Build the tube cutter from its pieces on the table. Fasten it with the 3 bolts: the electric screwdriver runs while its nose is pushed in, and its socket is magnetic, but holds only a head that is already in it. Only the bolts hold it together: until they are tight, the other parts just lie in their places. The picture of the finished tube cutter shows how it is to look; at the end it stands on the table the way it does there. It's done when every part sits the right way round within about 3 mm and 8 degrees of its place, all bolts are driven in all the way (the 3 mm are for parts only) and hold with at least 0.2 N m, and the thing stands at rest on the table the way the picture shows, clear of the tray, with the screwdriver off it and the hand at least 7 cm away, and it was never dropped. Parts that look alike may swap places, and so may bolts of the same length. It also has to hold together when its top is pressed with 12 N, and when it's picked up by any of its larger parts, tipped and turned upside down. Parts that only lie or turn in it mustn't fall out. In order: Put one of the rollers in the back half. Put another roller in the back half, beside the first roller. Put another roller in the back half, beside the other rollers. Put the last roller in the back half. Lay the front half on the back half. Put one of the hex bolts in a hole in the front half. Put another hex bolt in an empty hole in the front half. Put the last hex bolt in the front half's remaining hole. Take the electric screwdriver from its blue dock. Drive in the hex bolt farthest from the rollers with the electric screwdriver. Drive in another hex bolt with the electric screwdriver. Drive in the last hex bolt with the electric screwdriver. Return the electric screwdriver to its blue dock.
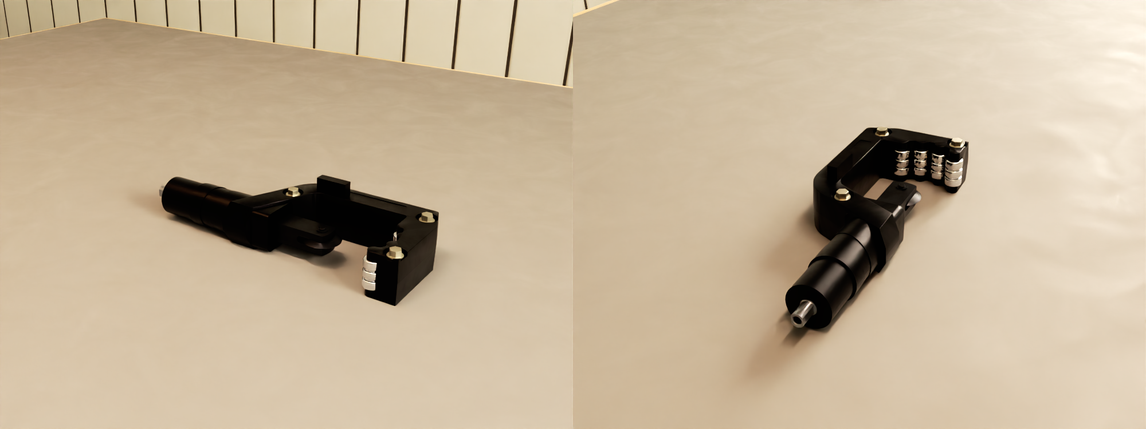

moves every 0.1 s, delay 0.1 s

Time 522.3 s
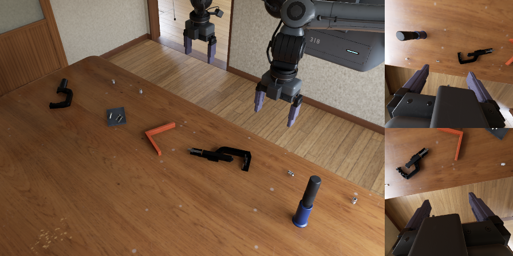C542 R504650513501600500422501563094e518565584 L556650429499600499423500564094e629575420

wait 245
R500501500e498496499 L500501500
hold
Re496494499 Le499495497
hold
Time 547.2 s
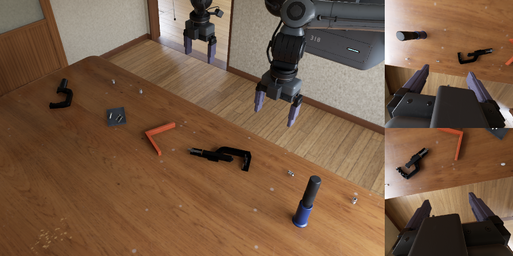C542 R504650512501600500422500563094e517563584 L556651429499600499423500564094e629574419

Re495492499 Le499493496
Re494491498
Re494489498
Re495490498
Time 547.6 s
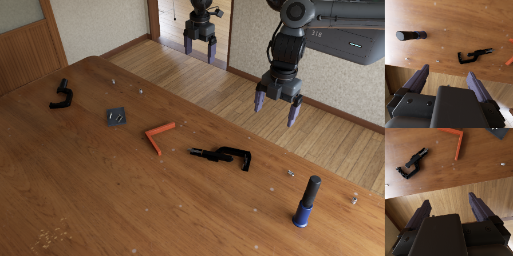C542 R504650512501600500422500563094e515559583 L556650429499600499423500563094e628571417

Re495489497
Re494488497 Le498492496
Re494488496 Le498492496
Re494487496 Le498491496
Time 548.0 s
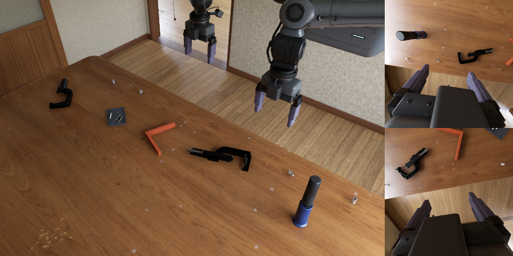C542 R504650512501600500422501563094e512554582 L556651429499600499423500564094e627567416

Re493487495 Le498491497
Re493486495 Le497490497
Re493486494 Le497490497
Re493486494 Le497490497
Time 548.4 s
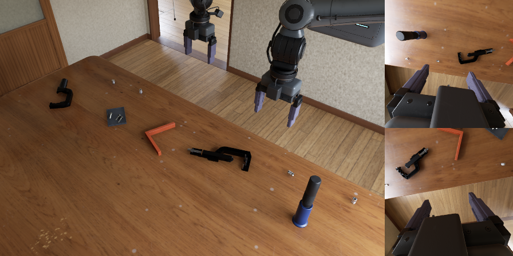C542 R504650513501600500422501563094e509548579 L556651429499600499423500563094e626563414

Re494486493 Le497490498
Re494485493 Le497490498
Re494486492 Le497490498
Re493486492 Le497490499
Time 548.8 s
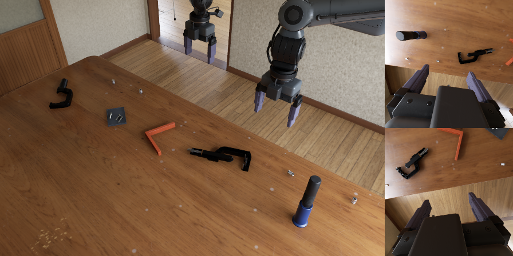C542 R504650513501600500422500563094e506541576 L556651429499600499423500564094e625558414

Re494487492
Re494487492
Re494488492
Re495488492
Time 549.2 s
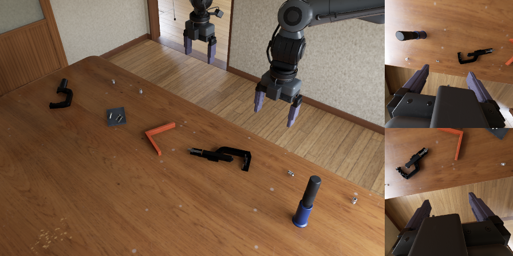C542 R504650513501600500422500563094e504535572 L556651429499600499423500563094e623554414

Re496489492
Re496490493
Re496491494
R500499500e496492494
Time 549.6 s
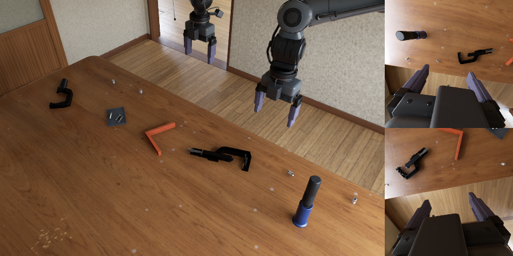C542 R504650513501600500422501563094e502531568 L556651429499600499423500563094e622551414

Re497492494
L500499500
Re498495496
hold
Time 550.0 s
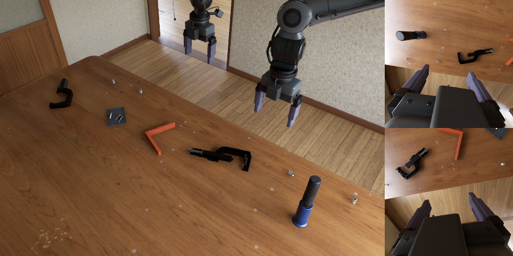C542 R504650513501600500422500563094e501528566 L556651429499600499423500563094e621549414

Re498494496
L501500500
hold
R500499500
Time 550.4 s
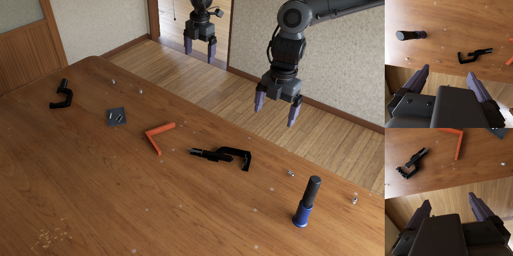C542 R504650513501600500422501563094e500527565 L556651429499600499423500564094e621548414

hold
hold
hold
R500500500
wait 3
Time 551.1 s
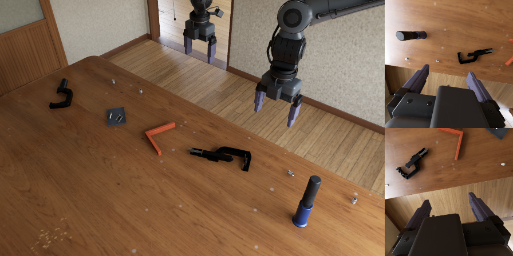C542 R504650513501600500422501563094e500527565 L556650429499600499423500563094e621548414

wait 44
B504498500
B514494500
B528488500
B541483500
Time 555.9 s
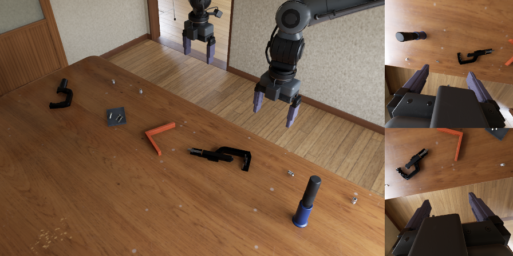C542 R501650511501600500422501563094e495527562 L553651427499600499423500563094e615548411

B548480500
B550480500
B546481500
B537484500
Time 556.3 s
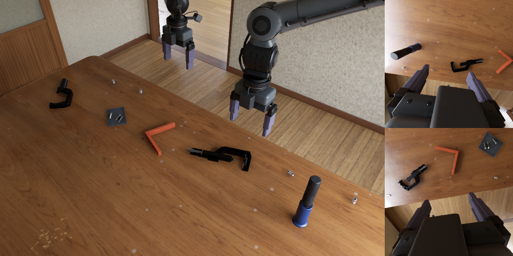C542 R480650500501600500422501563094e474527551 L533650416499600499423500563094e595548400

B524490500
B510496500
hold
hold
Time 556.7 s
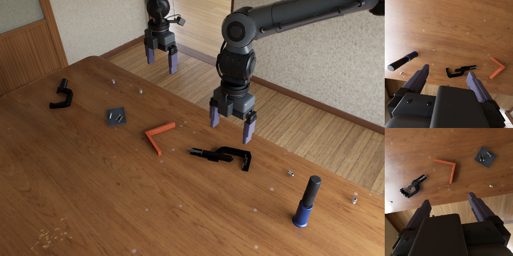C542 R472650495501600500422501563094e468527548 L524650411499600499423500563094e589548397

hold
hold
hold
hold
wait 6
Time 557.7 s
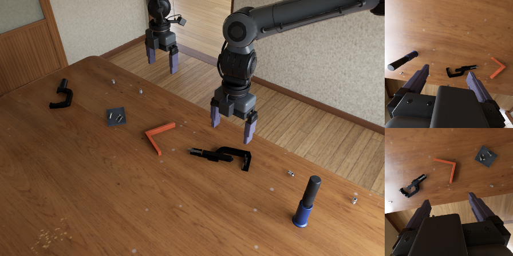C542 R472650495501600500422501563094e468527548 L524650412499600499423500563094e589548397

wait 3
R500500500500500501460
R497503503496497504460
R493507506491493508460
R490511510487490513500
R488512512485488517500
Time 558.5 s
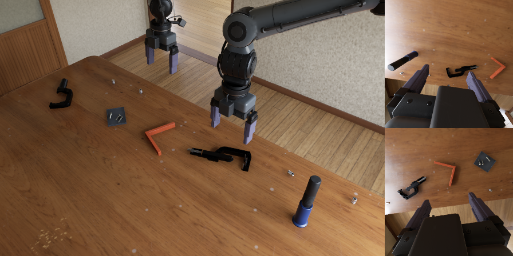C542 R470652497492599491418499557087e469531560 L524650412499600499423500563094e589548397

R488512513485489518460e518535567
R490511511487491517500e517521546
R491510510489492517500
R489509512491493519500
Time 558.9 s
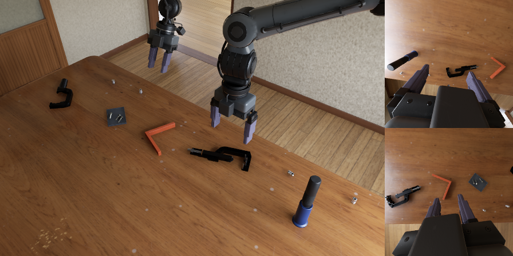C542 R465657502471590468412488545040e475540580 L524650412499600499423500563094e589548397

R487511515493494522500
R486512517494496524500
R485512521496498526500
R483514527500502528500
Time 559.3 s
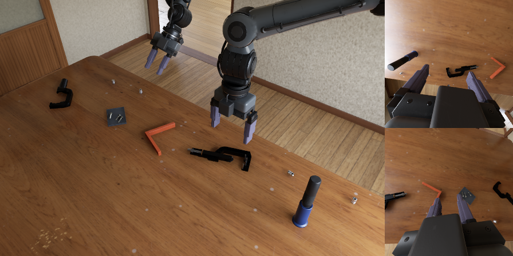C542 R459662508447573457416464541040e480554588 L524650412499600499423500563094e589548397

R482516532504507528500
R481519537510511526500
R480522540515515524500
R480526543520519517500
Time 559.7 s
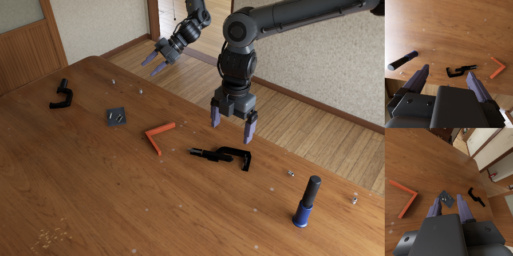C542 R451670523419550471442431543040e500588598 L524650412499600499423500563094e589548397

R483530545524522506500
R484531543524519492500
R487531539522515481500e500498501
R489523532516508479500e506489512
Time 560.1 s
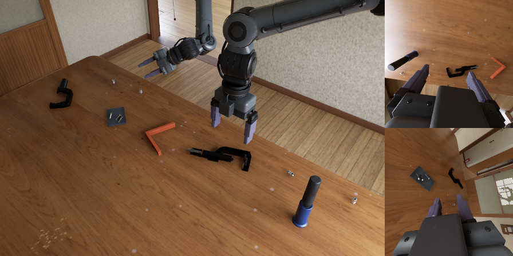C542 R444683541416553511452418530040e507600595 L524650412499600499423500563094e589548397

R494517522509502480500
R496514518506499481500
R495513516505498482500
R497516517504497480500
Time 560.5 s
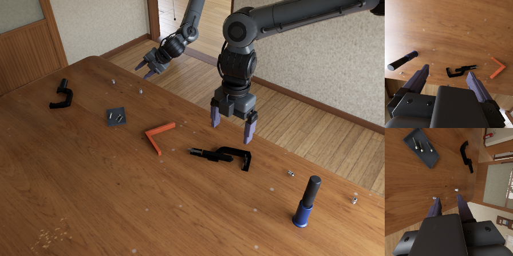C542 R441691551435572523430431520040e517600601 L524650412499600499423500563094e589548397

R497517519503496478500
R497516519501493476500
R496517517497488475500
R496518516493483473500
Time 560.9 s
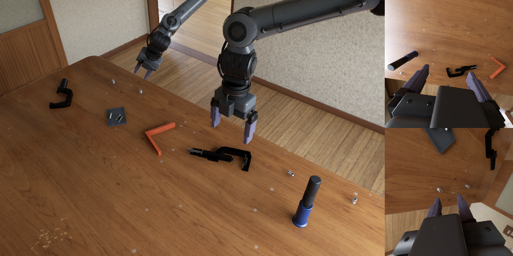C542 R439698560460589521410457511040e526612594 L524650412499600499423500563094e589548397

R497518513491481473500
R499516509491482474500
R500519509493487481500
R499524510496493489500
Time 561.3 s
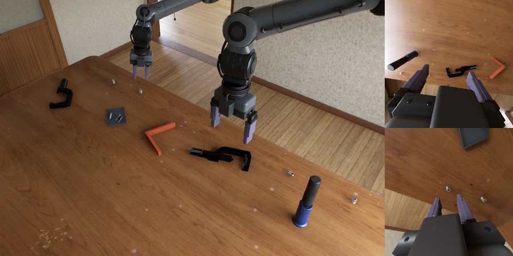C542 R438706565494600503401494488040e508612584 L524650412499600499423500563094e589548397

R501525508499497495500
R499518503
R499510501
hold
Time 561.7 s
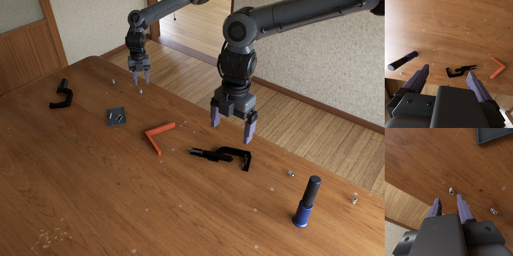C542 R438715567500600500401500484040e503612578 L524650412499600499423500563094e589548397

hold
hold
hold
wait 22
R499503497500500500486
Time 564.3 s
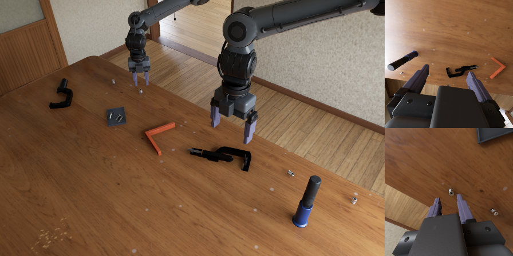C542 R438715567500600501401500484040e504612578 L524650412499600499423500563094e589548397

R497509492
R496514489
R496515491
R498514495
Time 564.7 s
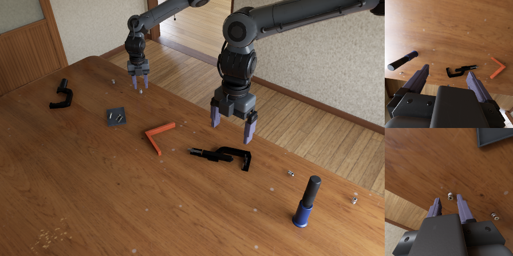C542 R437720564500600501401500484040e501613573 L524650412499600499423500563094e589548397

R499511498
R500508500
hold
hold
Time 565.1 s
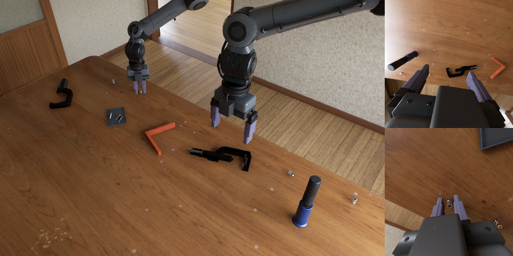C542 R436724563500600501401500484026e499613570 L524650412499600499423500563094e589548397

R499500500500500500474
hold
hold
hold
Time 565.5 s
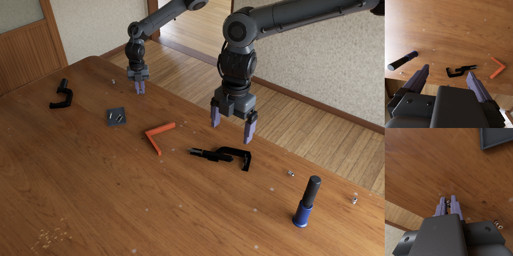C542 R436724563500600501401500484013e499613569 L524650412499600499423500563094e589548397

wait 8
R500498500
R501489500
R502478499
R505466494
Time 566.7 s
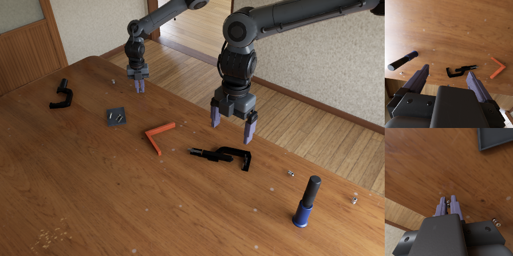C542 R436719563500600501401500484013e501613574 L524650412499600499423500563094e589548397

R510461488
R521470479
R532482471e525511508
R537493466
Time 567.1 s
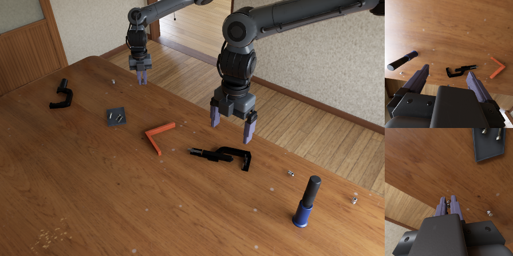C542 R445706554500600501401500484013e511614582 L524650412499600499423500563094e589548397

R537499464
R537501463
R538501463
R537501464e521515490
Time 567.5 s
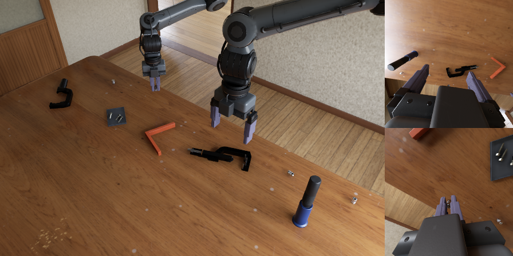C542 R461706539500600501401500484013e521620581 L524650412499600499423500563094e589548397

R535502465
R536502464
R536500464
R536500464e518512485
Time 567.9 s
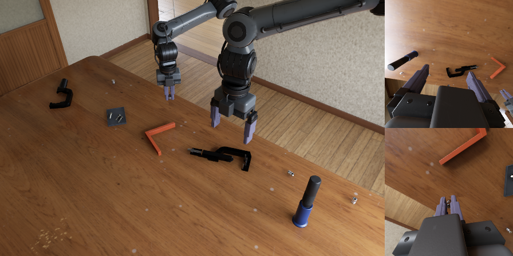C542 R477706523500600501401500484013e529626576 L524650412499600499423500563094e589548397

R536500465
R537500464
R537499463
R537500463
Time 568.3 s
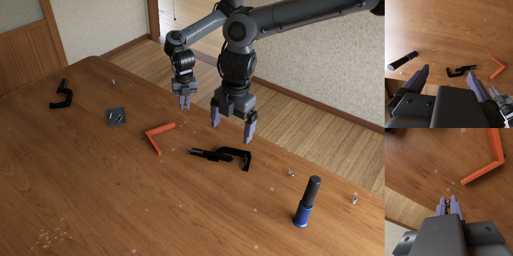C542 R494706507500600501401500484013e537631568 L524650412499600499423500563094e589548397

R537501464
R536500465
R535500465
R535500465
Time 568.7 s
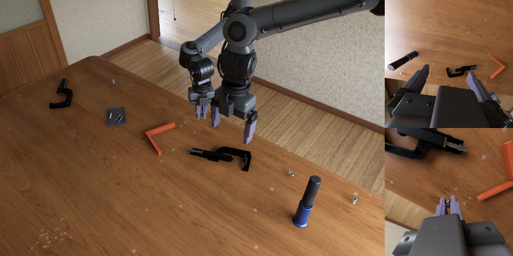C542 R510706491500600501401500484013e543634561 L524650412499600499423500563094e589548397

R536500464
R535500464
R534499465
R535499466
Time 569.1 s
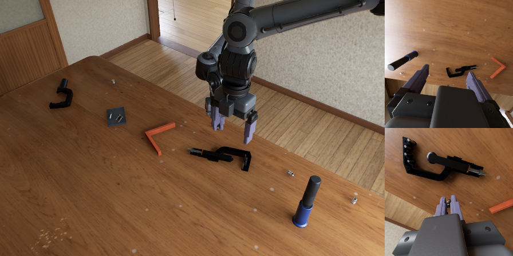C542 R526706476500600501401500484013e544636553 L524650412499600499423500563094e589548397

R536500466
R536501465
R535503466
R529509471
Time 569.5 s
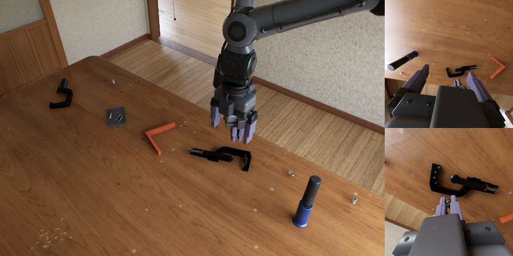C542 R542706460500600501401500484013e542637543 L524650412499600499423500563094e589548397

R521515478
R511517488
R503514497
R499508501
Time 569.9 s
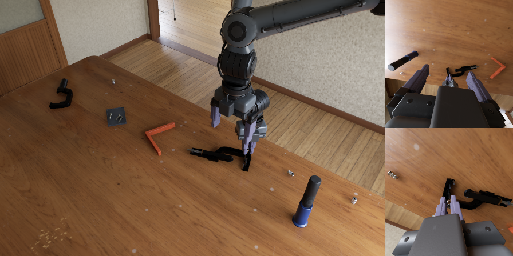C542 R547713454500600501401500484013e537636537 L524650412499600499423500563094e589548397

R500502501
hold
hold
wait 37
R500502500
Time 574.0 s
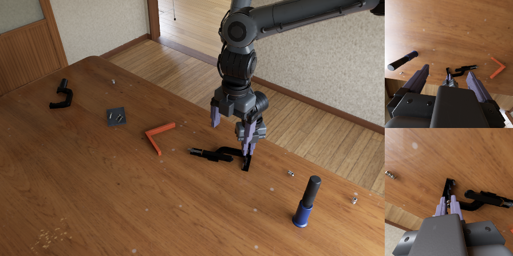C542 R547714455500600501401500484013e536636537 L524650412499600499423500563094e589548397

R500504499
R500505499
R500505500
R500504501
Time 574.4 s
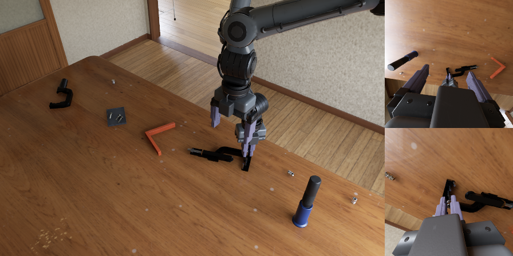C542 R547716454500600501401500484013e535636536 L524650412499600499423500563094e589548397

R500502500
R500502500
R500503500
R501503500
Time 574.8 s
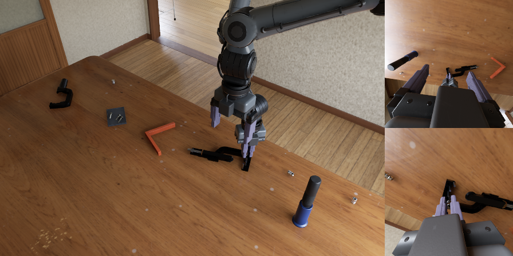C542 R547717454500600501401500484013e535636536 L524650412499600499423500563094e589548397

R500503500
R500504500
R500505500
R500505500
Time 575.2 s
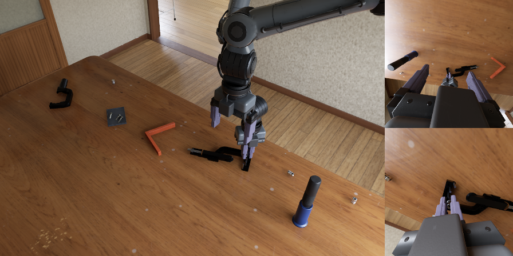C542 R547719454500600501401500484013e534635535 L524650412499600499423500563094e589548397

R500505500
R500505500
R500506500
R500506500
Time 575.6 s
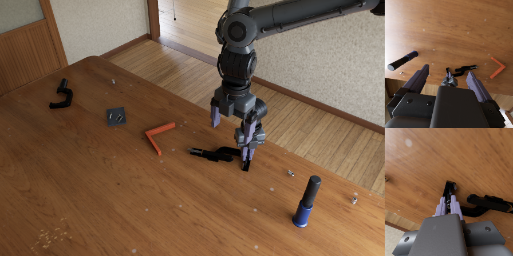C542 R547721454500600501401500484013e533635534 L524650412499600499423500563094e589548397

R500505500
R500504500
R500503500
R500500500
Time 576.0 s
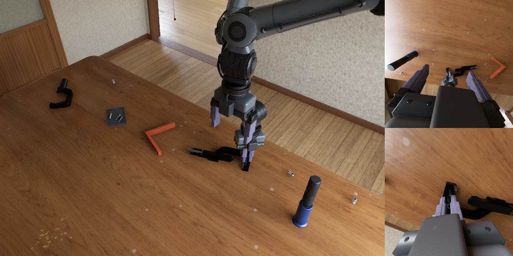C542 R547722454500600501401501484013e532635534 L524650412499600499423500563094e589548397

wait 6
R500500500500500500515
R500500500500500500509
hold
hold
hold
hold
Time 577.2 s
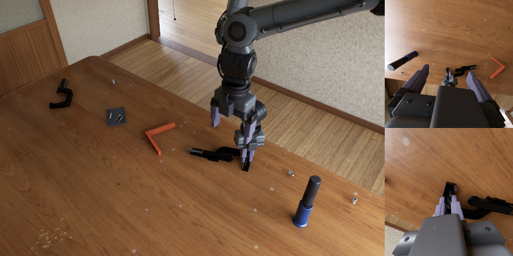C542 R547723454500600501401500484022e532635534 L524650412499600499423500563094e589548397

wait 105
L500500500500500500460
R500494500 L501502501501504502460
R500484500 L504504503503510505460
R504473505 L508507507505517510500
